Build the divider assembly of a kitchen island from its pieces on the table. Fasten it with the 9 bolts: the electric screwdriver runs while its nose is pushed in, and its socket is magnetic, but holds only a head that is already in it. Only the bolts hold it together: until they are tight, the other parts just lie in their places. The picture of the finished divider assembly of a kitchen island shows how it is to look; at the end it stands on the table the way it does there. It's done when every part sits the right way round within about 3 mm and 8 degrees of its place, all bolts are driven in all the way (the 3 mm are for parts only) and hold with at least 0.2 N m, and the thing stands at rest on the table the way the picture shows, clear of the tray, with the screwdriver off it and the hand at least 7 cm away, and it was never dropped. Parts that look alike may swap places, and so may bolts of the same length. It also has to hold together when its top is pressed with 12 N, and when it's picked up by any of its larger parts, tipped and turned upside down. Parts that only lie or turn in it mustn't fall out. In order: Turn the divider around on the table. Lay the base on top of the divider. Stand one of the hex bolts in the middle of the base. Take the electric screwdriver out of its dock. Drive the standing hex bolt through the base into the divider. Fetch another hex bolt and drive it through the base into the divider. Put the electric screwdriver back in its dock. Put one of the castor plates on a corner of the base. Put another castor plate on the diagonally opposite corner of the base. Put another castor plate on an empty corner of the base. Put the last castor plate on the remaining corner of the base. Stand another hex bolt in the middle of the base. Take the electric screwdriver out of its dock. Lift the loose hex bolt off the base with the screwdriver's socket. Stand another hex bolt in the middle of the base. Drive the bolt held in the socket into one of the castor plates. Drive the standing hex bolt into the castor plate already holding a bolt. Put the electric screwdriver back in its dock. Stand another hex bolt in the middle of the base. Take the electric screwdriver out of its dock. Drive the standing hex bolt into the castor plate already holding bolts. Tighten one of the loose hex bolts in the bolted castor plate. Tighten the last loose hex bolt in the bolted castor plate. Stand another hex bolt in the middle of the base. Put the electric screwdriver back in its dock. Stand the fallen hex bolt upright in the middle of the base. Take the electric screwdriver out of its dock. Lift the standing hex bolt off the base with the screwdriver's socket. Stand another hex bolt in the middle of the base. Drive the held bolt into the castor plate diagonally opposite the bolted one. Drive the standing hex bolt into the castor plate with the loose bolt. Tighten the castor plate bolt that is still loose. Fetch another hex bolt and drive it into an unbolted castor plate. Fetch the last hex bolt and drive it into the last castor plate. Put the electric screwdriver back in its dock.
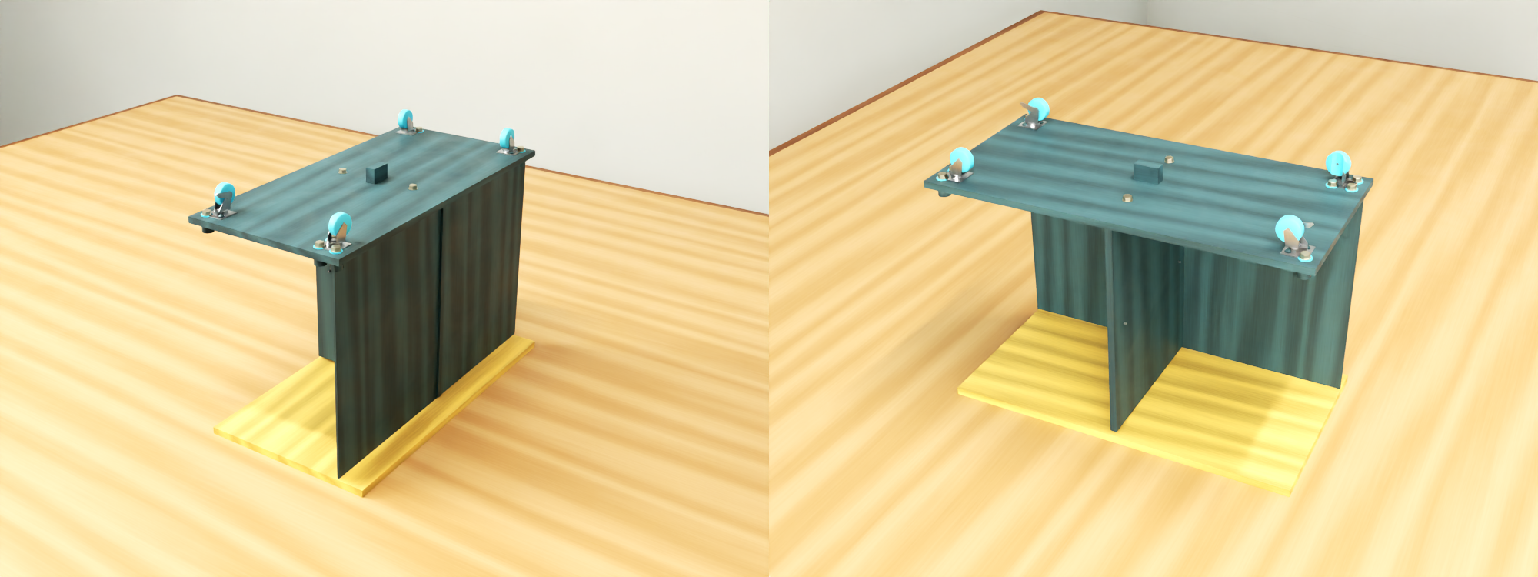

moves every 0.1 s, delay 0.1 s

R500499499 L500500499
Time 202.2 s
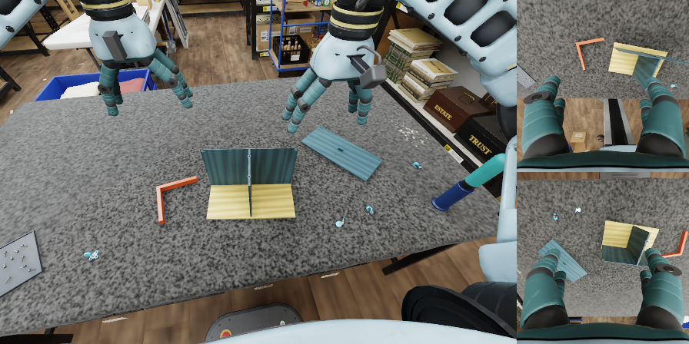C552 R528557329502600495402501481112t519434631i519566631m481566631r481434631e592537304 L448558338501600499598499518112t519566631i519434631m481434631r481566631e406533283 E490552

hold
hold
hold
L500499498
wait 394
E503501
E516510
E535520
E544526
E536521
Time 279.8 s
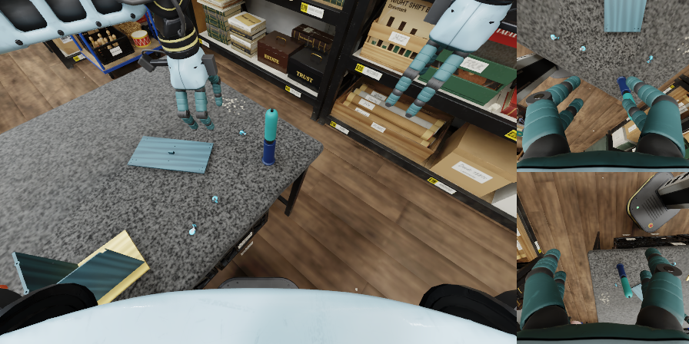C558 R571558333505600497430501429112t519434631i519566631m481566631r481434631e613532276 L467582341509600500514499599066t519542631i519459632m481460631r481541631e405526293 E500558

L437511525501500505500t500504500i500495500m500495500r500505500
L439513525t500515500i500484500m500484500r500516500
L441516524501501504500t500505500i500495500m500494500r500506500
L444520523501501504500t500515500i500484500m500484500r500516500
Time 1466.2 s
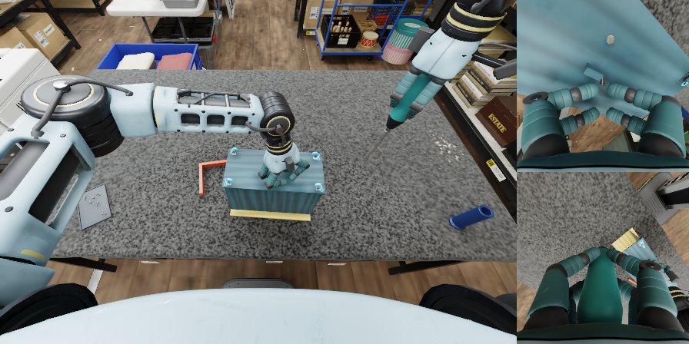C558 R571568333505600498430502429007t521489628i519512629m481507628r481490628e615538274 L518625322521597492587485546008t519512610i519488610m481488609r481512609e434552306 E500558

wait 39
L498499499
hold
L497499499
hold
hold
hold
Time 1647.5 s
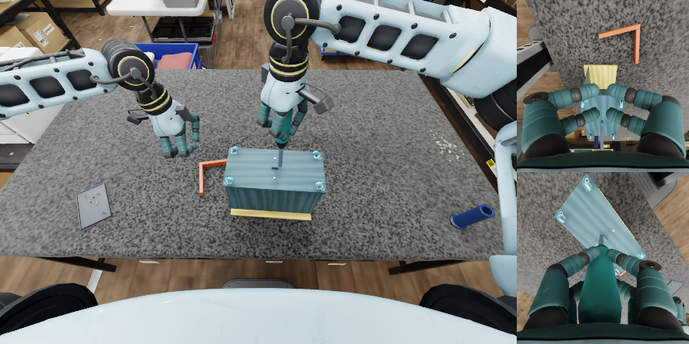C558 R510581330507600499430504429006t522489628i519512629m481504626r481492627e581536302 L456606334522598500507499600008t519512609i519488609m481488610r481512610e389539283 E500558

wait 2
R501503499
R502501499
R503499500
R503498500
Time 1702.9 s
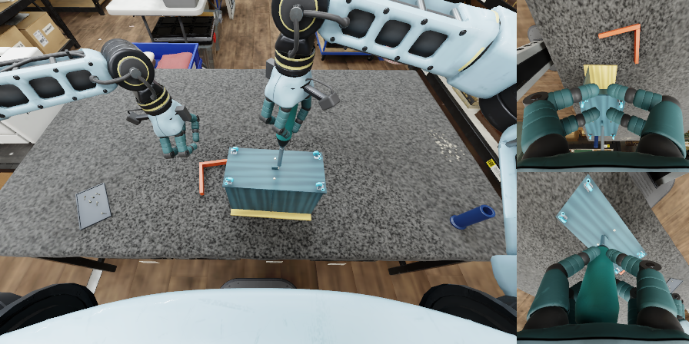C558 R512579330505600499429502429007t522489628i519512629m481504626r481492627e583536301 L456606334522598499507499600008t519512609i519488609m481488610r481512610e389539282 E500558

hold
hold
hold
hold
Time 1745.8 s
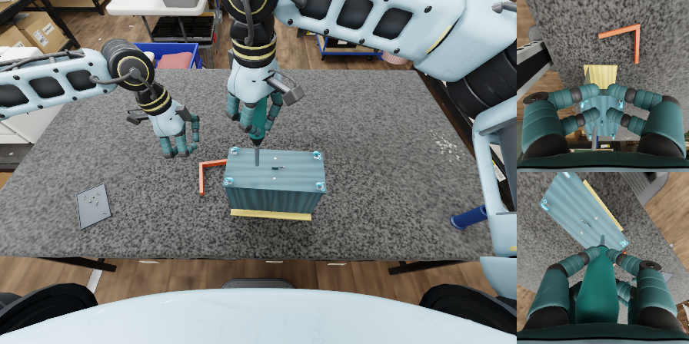C558 R497573325505600500429503430006t522489628i519512629m481504626r481492627e570532303 L456606334522598499507499600008t519512609i519488609m481488610r481512610e389539282 E500558

R525504507
R531505509
R534506509
R535505509
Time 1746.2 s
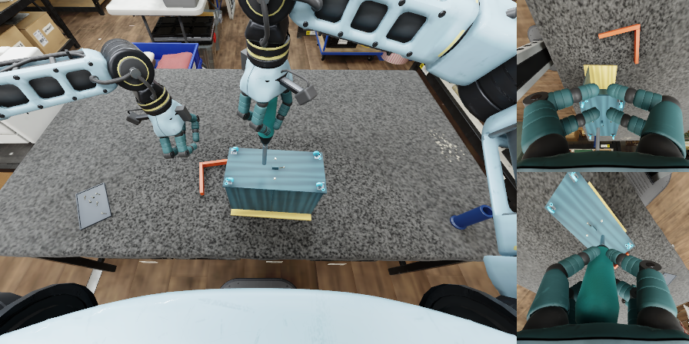C558 R503574328504600500429503430006t522489628i519512629m481504626r481492627e575533303 L456606334522597499507499600008t519512609i519488609m481488610r481512610e389539282 E500558

R531505508
R526504507
R518503505
R510501502
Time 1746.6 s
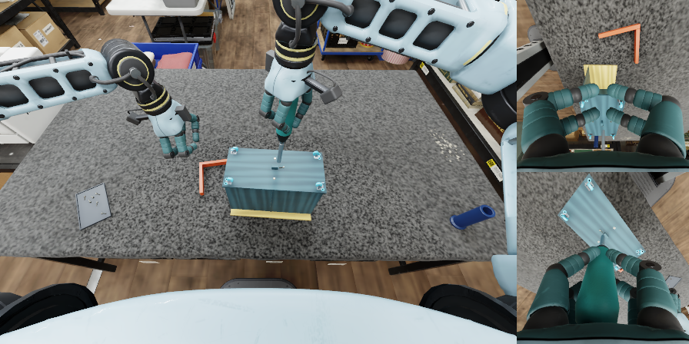C558 R512576331504600500429503430006t522489628i519512629m481504626r481492627e583535300 L456606334522598499507499600008t519512609i519488609m481488610r481512610e389539282 E500558

hold
hold
hold
hold
hold
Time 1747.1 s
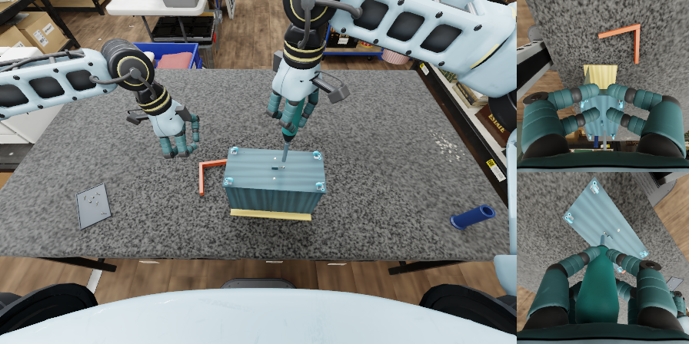C558 R515577332505600500429503430006t522489628i519512629m481504626r481492627e585535300 L456606334522598499507499600008t519512609i519488609m481488610r481512610e389539282 E500558

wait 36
R502496499
R506489499
R514482500
R527475499
R540473500e525491485
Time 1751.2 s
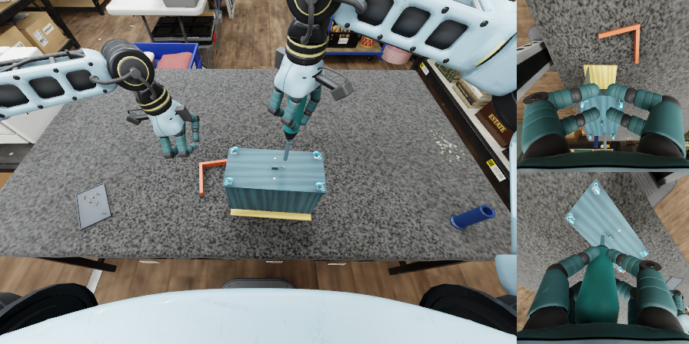C558 R516575332505600500429503429006t522489628i519512629m481504626r481492627e586535299 L456606334522598499507499600008t519512609i519488609m481488610r481512610e389539282 E500558

R552479500
R559487501
R563493501499499499500
R564495501
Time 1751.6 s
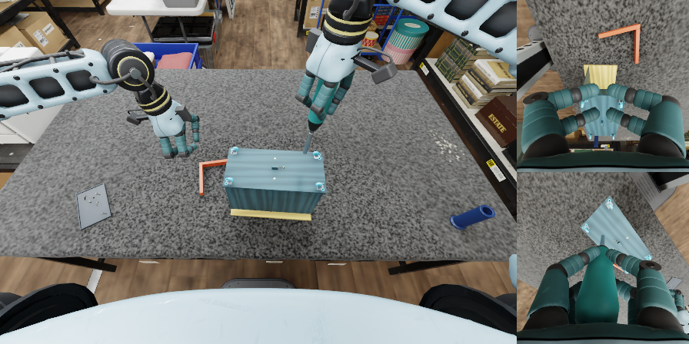C558 R530568332504600500429503429006t522489628i519512629m481504626r481492627e595533294 L456606334522597499507499600008t519512609i519488609m481488610r481512610e389539282 E500558

R564497501
R563498501
R562499500
R558499500
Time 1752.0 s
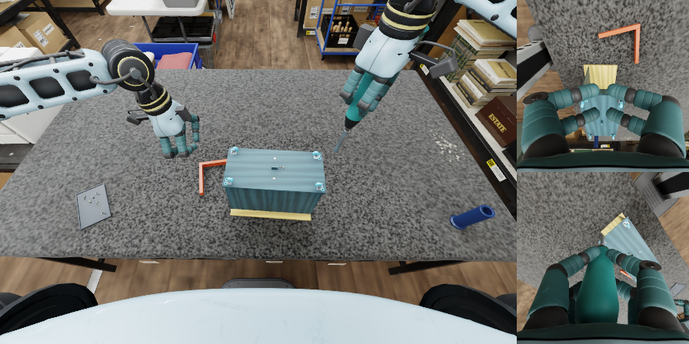C558 R550567333504600499430503429006t522489628i519512629m481504626r481492627e607536285 L456606334522598499507499600008t519512609i519488609m481488610r481512610e388539282 E500558

R548499499500499499500
R536499499
R521499499
hold
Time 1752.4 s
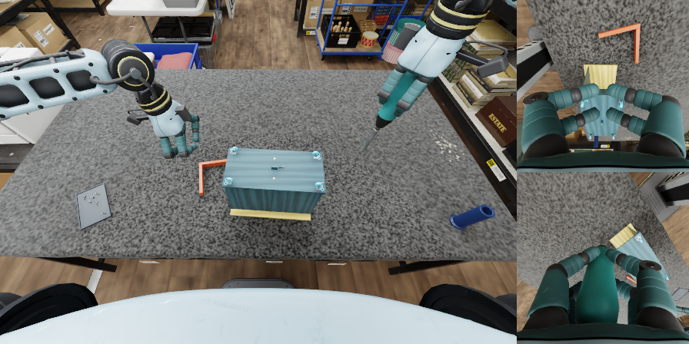C558 R566568334505600499430503428006t522489628i519512629m481504626r481492627e613538277 L456606334522598499507499600008t519512609i519488609m481488610r481512610e388539282 E500558

hold
hold
R500498498
hold
hold
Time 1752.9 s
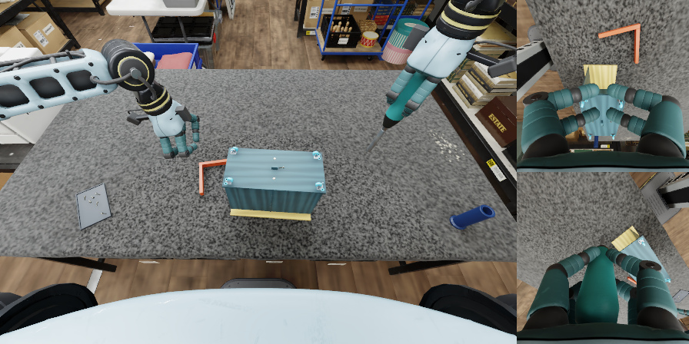C558 R569568334505600499430503428006t522489628i519512629m481504626r481492627e614538276 L456606334522598499507499600008t519512609i519488609m481488610r481512610e388539282 E500558

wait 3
L504498498
L515494497
L529488496
L544483495
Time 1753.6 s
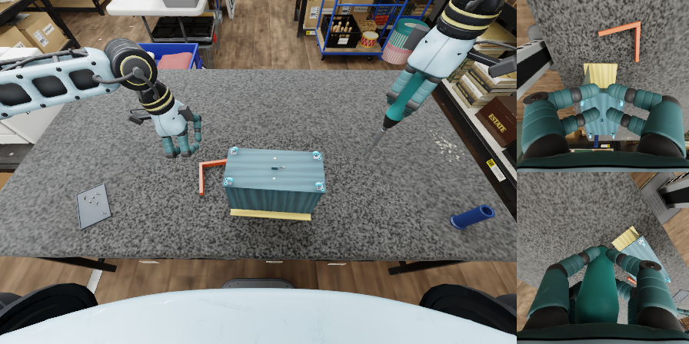C558 R569568334505600499430503428006t522489628i519512629m481504626r481492627e614538276 L459605334522598499507499600008t519512609i519488609m481488610r481512610e389539283 E500558

L555480494
L561480493
L563483493
L563488494500500500500e547488527
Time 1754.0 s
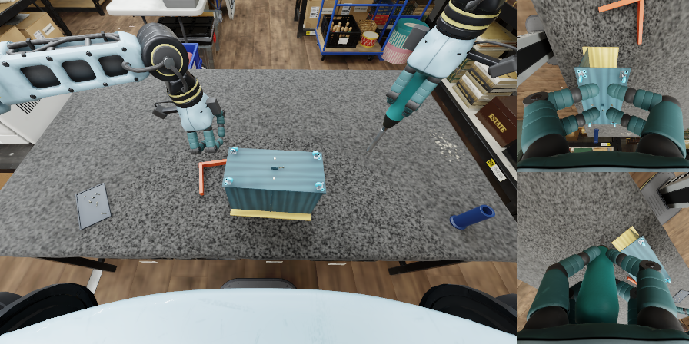C558 R569568334505600499430503428006t522489628i519512629m481504626r481492627e614538276 L476599333521598500507499600008t519512609i519488609m481488610r481512610e398536291 E500558

L562496494500500502500
L561504494501500505500
L561512494501500507500
L560521493501500509500
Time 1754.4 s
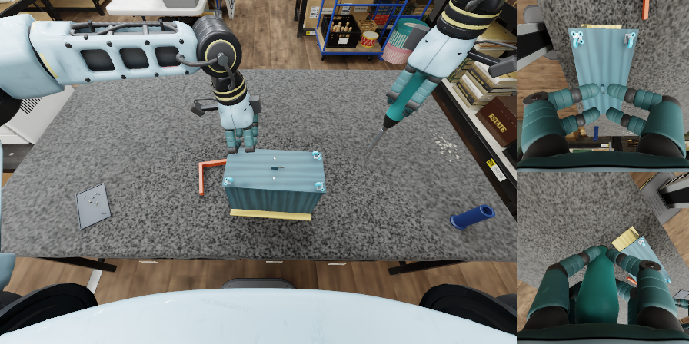C558 R569568334505600499430503428006t522489628i519512629m481504626r481492627e614538276 L495598331518598499507500600008t519512609i519488609m481488610r481512610e414532299 E500558

L558527493502500510500
L556530493502501510500
L551529493502501509500
L541524495502500507500
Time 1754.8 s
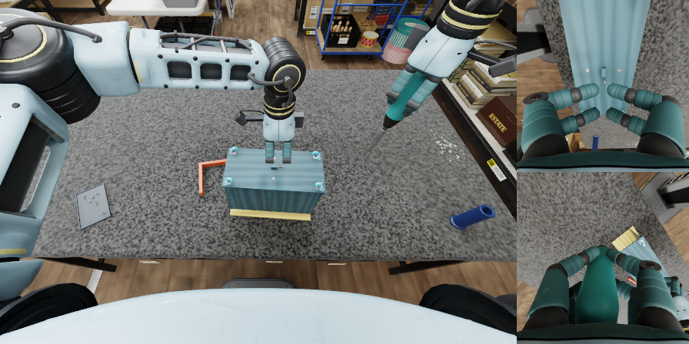C558 R569568334505600499430503428006t522489628i519512629m481504626r481492627e614538276 L513606330506600499507500600008t519512609i519488609m481488610r481512610e436534305 E500558

L529518496502500505500
L516510498
hold
L501502499
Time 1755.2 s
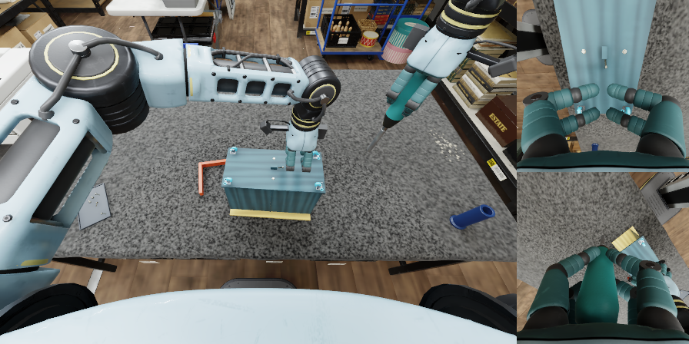C558 R569568334505600499430503428006t522489628i519512629m481504626r481492627e613538276 L523612329500600501507499600008t519512609i519488609m481488610r481512610e451538304 E500558

hold
hold
hold
hold
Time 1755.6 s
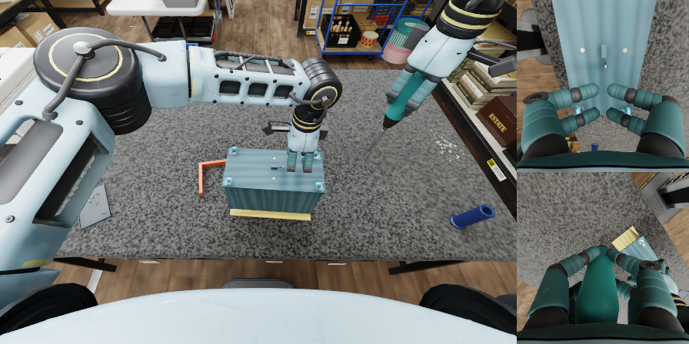C558 R569568334505600499430503428006t522489628i519512629m481504626r481492627e614538276 L523612329501600501507499600008t519512609i519488609m481488610r481512610e452538304 E500558

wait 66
L499503499500499498500
L500512501499496494500
L499521502499494489500
L499527503499492487500
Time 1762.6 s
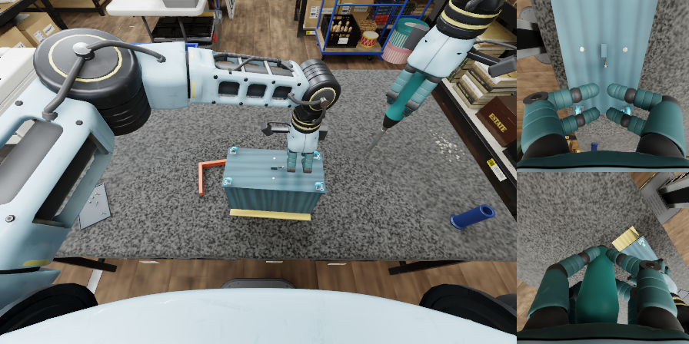C558 R569568334505600499430503428006t522489628i519512629m481504626r481492627e614538276 L523614329503600501506499600008t519512609i519488609m481488610r481512610e451539305 E500558

L498525502500493488500
L498517501500495492500
hold
hold
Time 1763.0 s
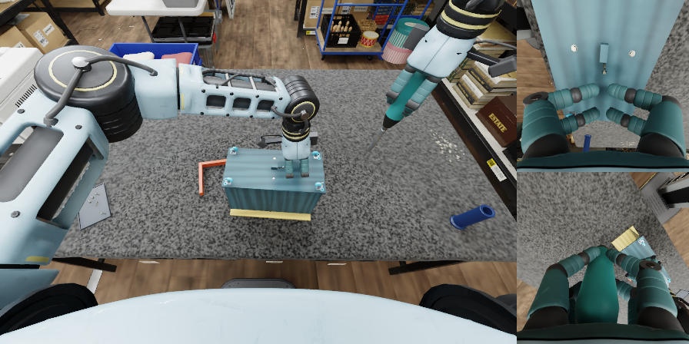C558 R569568334505600499430503428006t522489628i519512629m481504626r481492627e614538276 L524621330515599501498499600008t519512609i519488609m481488610r481512610e446544306 E500558

L499500498500500499500
hold
hold
hold
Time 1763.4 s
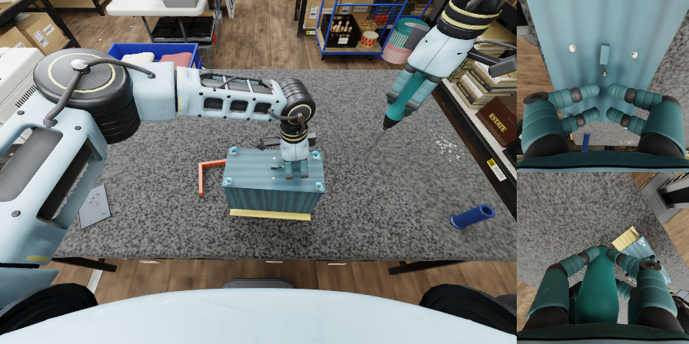C558 R569568334505600499430503428006t522489628i519512629m481504626r481492627e614538276 L524622330516599501498499600008t519512609i519488609m481488610r481512610e445544306 E500558

hold
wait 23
L497501498
L495503498500502500500
L494506498
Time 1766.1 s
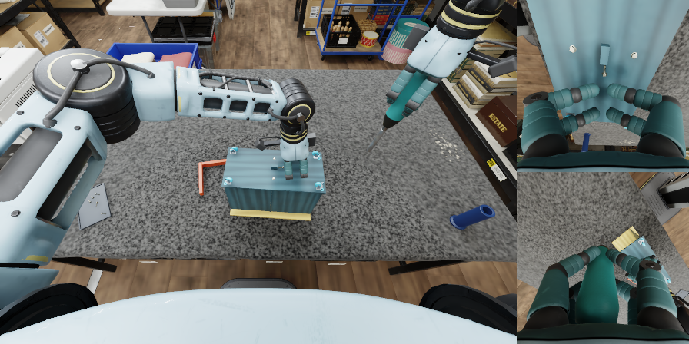C558 R569568334505600499430503428006t522489628i519512629m481504626r481492627e614538276 L524622330516599501498500600008t519512609i519488609m481488610r481512610e445544306 E500558

L496508498501503500500
L497507499501503499500
L499506499501503499500
hold
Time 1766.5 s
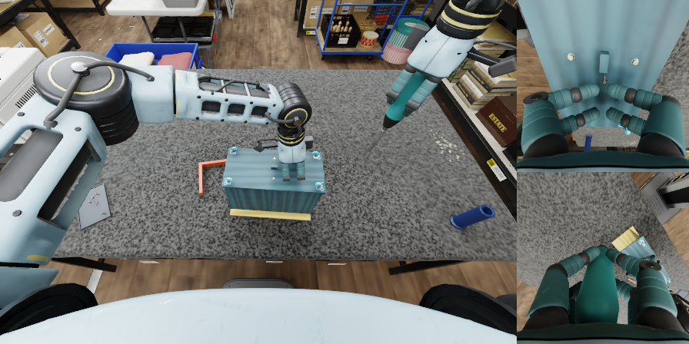C558 R569568334505600499430503428006t522489628i519512629m481504626r481492627e614538276 L523624330516599501501499600008t519512609i519488609m481488610r481512610e444545306 E500558

L499502498500501500500
hold
hold
L499500499
hold
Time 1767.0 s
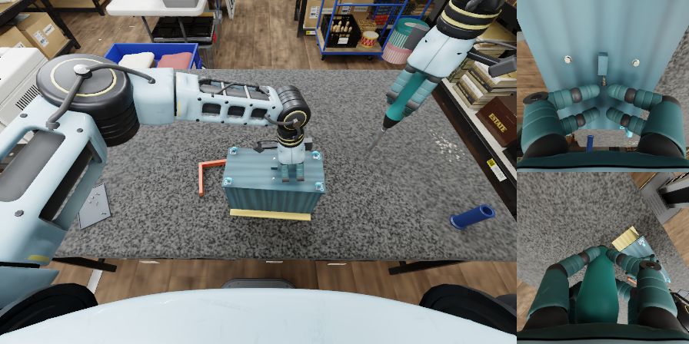C558 R569568334505600499430503428006t522489628i519512629m481504626r481492627e614538276 L523625330517599501502499600008t519512609i519488609m481488610r481512610e444546306 E500558

hold
Li500499500
hold
L499501499
hold
hold
Lt500500501
hold
L499500498i500499501
hold
hold
Li500500501
hold
hold
Lt500501501i500500501
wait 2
L501496499i500499501
L503490499
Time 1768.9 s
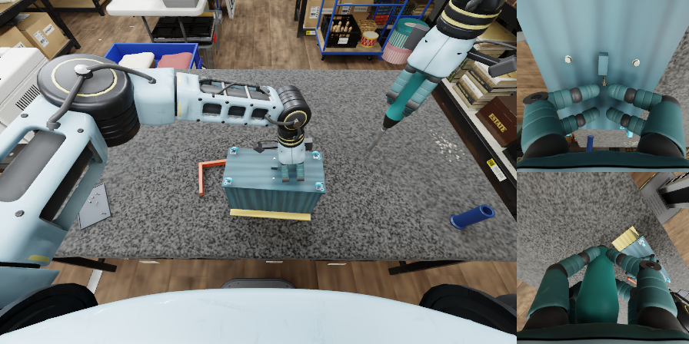C558 R569568334505600499430503428006t522489628i519512629m481504626r481492627e614538276 L523625330516599501502499600007t519512609i519488609m481488610r481512610e444546306 E500558

L504487499
hold
Lt500500499i500500499
hold
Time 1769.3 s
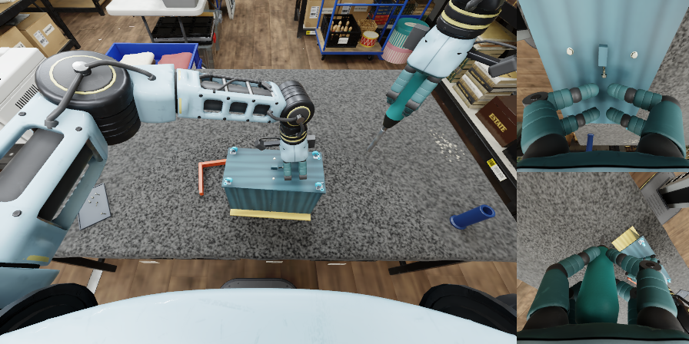C558 R569568334505600499430503428006t522489628i519512629m481504626r481492627e614538276 L524623330517599501502499600009t519513610i519488610m481488610r481512610e445545306 E500558

hold
hold
L499499499
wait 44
L498500499495501500500
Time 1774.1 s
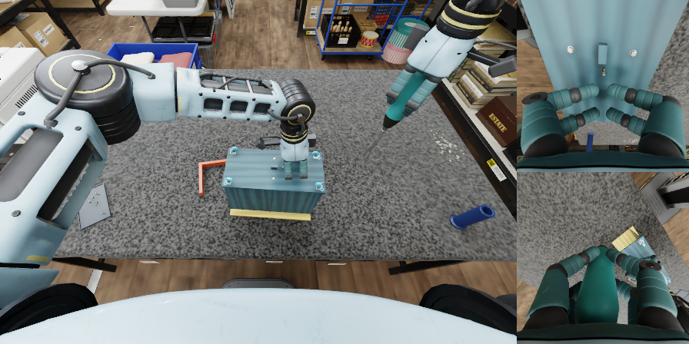C558 R569568334505600499430503428006t522489628i519512629m481504626r481492627e614538276 L524622330517599501502499600009t519512609i519488609m481488610r481512610e445544306 E500558

L497502499489502500500
L496504499484503500500
L496505499482504500500
L495504499481504501500
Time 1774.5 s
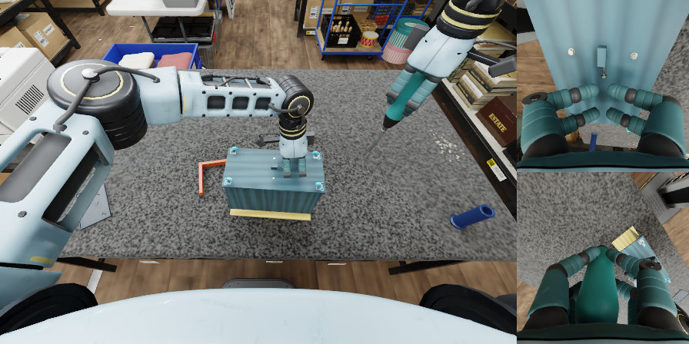C558 R569568334505600499430503428006t522489628i519512629m481504626r481492627e614538276 L524623330516598489504511599009t519513609i519488609m481488610r481512610e446547306 E500558

L495504499481504501500
L496503499485503500500
hold
hold
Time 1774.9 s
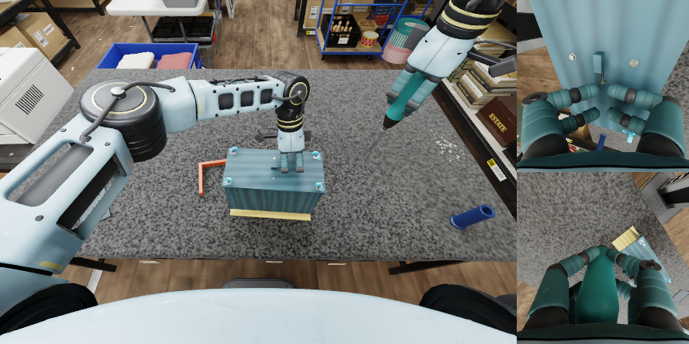C558 R569568334505600499430503428006t522489628i519512629m481504626r481492627e614538276 L523624329515594469508530595009t519513609i519488609m481488610r481512610e451553305 E500558

hold
hold
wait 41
L498498498
hold
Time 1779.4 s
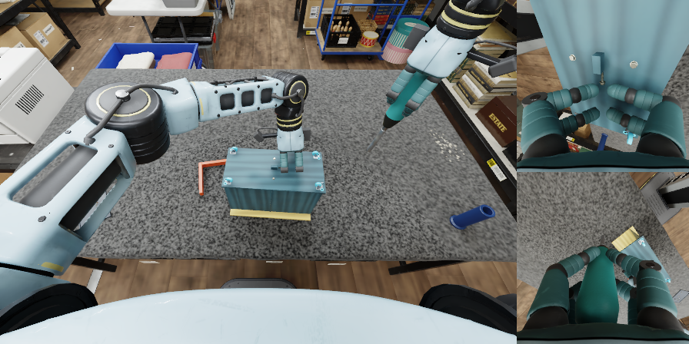C558 R569568334505600499430503428006t522489628i519512629m481504626r481492627e614538276 L522624329515593468509531595009t519513609i519488609m481488610r481512610e452554305 E500558

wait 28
L498499498
hold
hold
hold
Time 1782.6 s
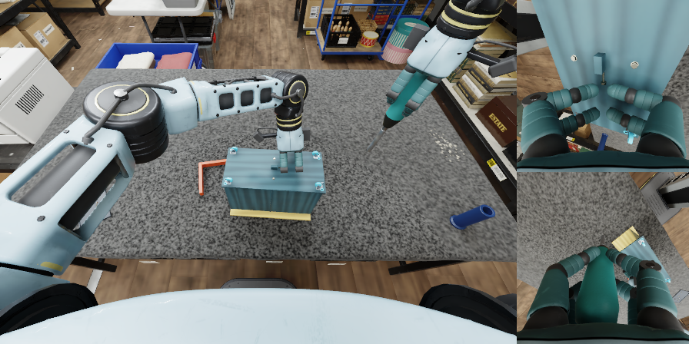C558 R569568334505600499430503428006t522489628i519512629m481504626r481492627e614538276 L522624329515593468509531595009t519513609i519488609m481488610r481512610e452554305 E500558

hold
hold
hold
hold
hold
hold
hold
hold
hold
hold
L498500499
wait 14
L500499498
hold
hold
hold
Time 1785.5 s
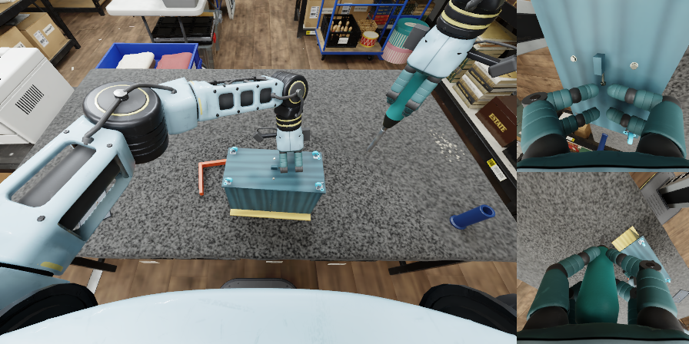C558 R569568334505600499430503428006t522489628i519512629m481504626r481492627e614538276 L522624329515593468509531595009t519513609i519488609m481488610r481512610e452554305 E500558

hold
hold
hold
hold
hold
hold
hold
hold
hold
L498500499
hold
hold
L498499499
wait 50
Lt500499500i500501500m500502499r500498499
Lt500495500i500505500m500506499r500495499
hold
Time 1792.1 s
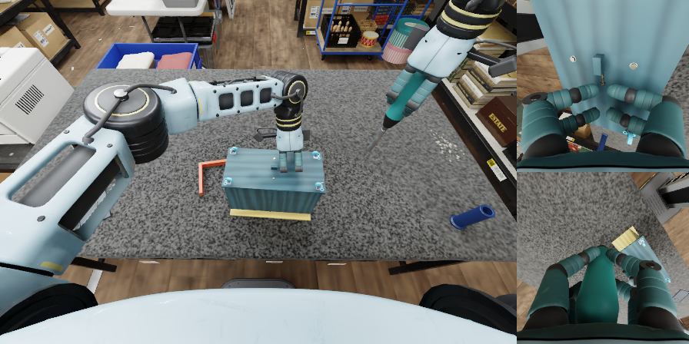C558 R569568334505600499430503428006t522489628i519512629m481504626r481492627e614538276 L522624329515593468509531595008t519512609i519488609m481489609r481512609e452554305 E500558

Lt500495500i500505500m500505500r500495500
Lt500495500i500505500m500504500r500495500
Lt500499499i500501499m500502499r500499499
Lt500499499i500503498m500503498r500497498
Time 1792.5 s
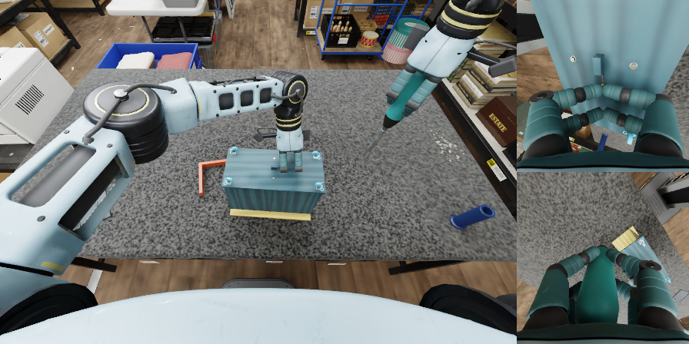C558 R569568334505600499430503428006t522489628i519512629m481504626r481492627e614538276 L522624329515593468509531595000t519506609i519493609m481494610r481507610e452554305 E500558

Lt500498499m500504498r500497498
Lt500498499
hold
hold
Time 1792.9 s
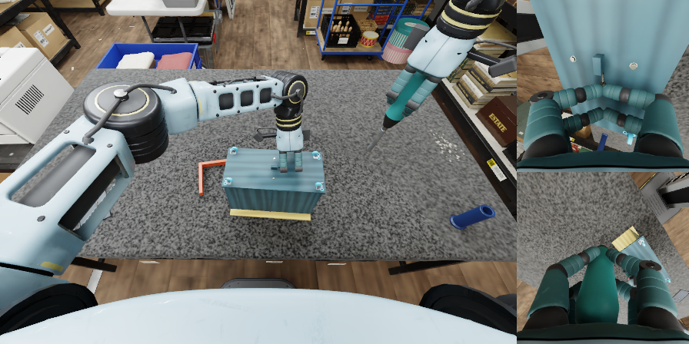C558 R569568334505600499430503428006t522489628i519512629m481504626r481492627e614538276 L522624329515593468509531595000t519506609i519493609m481495609r481507609e452554305 E500558

hold
hold
hold
hold
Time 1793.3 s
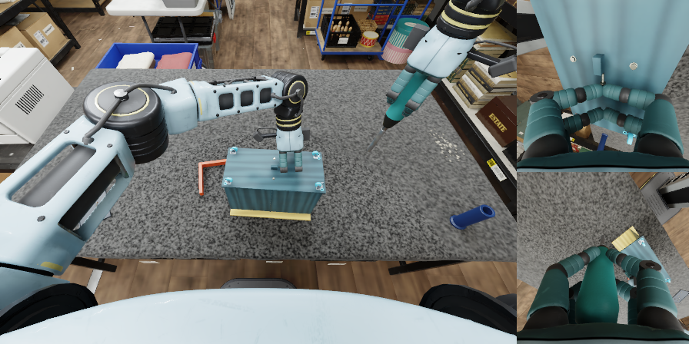C558 R569568334505600499430503428006t522489628i519512629m481504626r481492627e614538276 L522624329515593468509531595000t519506609i519493609m481495610r481507609e452554305 E500558

hold
hold
hold
hold
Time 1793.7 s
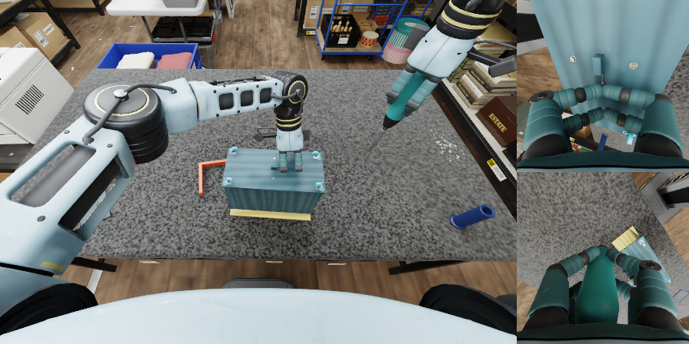C558 R569568334505600499430503428006t522489628i519512629m481504626r481492627e614538276 L522624329515593468509531595000t519506609i519493609m481495610r481507609e452554305 E500558

hold
hold
hold
hold
